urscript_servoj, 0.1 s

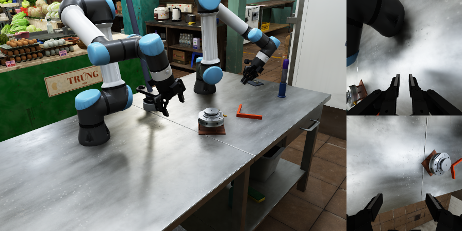R joints -9 -12 119 104 70 -9, 463 -264 231, -1 34 -94, 1 94 34, 85. L joints -54 -3 131 90 90 -69, 302 519 99, -35 -50 -80, 15 81 -57, 19. Camera 1184 -959 673, -65 62 -43, 70 71 -4
servoj([-0.1576, -0.2044, 2.0782, 1.8160, 1.2230, -0.1620]) # right
rq_move(1) # right
servoj([-0.9418, -0.0594, 2.2799, 1.5742, 1.5621, -1.2062]) # left
rq_move(197) # left

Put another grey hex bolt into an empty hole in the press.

servoj([-0.1564, -0.2037, 2.0774, 1.8158, 1.2247, -0.1608]) # right
servoj([-1.0092, 0.0123, 2.2299, 1.5922, 1.6687, -1.0568]) # left
